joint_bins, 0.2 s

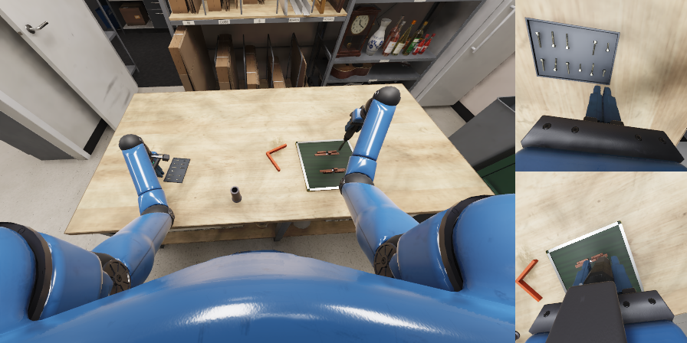R joints 26 41 80 6 -102 -14, 655 -473 198, 33 -6 -94, -17 -99 0, 37. L joints 26 29 77 0 -105 52, 548 449 49, 0 1 -100, -98 19 0, 5. Torso joints 623. Base. Camera 99 -5 773, 52 -3 -86, -6 -100 0

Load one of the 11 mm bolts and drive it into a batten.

130 128 124 129 132 126 74 128 128 128 128 128 128 21 128 128 128 128
